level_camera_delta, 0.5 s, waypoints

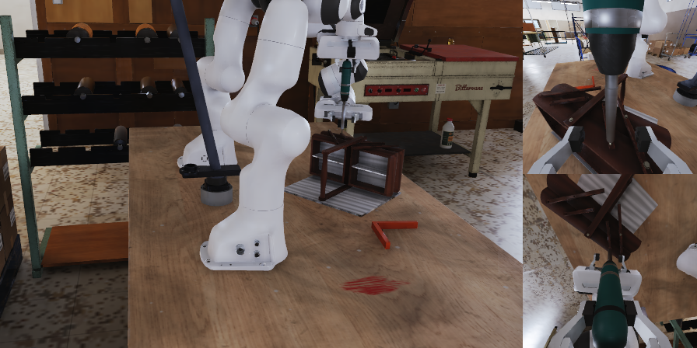R 290 287 1822, 1 100 0, -100 1 4, 30. L 295 462 1839, -13 14 -98, -99 0 13, 56. Camera 674, 1 34 94, 100 -3 0

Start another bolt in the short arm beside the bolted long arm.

R499502500500500500470 L500500500
